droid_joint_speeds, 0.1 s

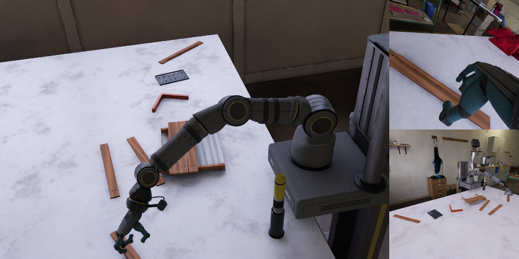R joints 6 71 33 53 -7 31 -17, 657 188 803, -14 23 -96, 90 43 -2, 30, tips 13 10 91, 13 68 91, 6 37 62. Torso joints 513. Base. Camera 555 1011 1802, -9 -80 -59, -98 16 -6

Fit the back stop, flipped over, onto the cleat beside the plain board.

[-0.11, 0.19, 0.00, -0.04, -0.04, -0.27, -0.09, 0.63, 0.000, 0.000, 0.000, 0.000, 0.000, 0.000, 0.000, 0.000, 0.000, 0.000, 0.000, 0.000, 0.00]
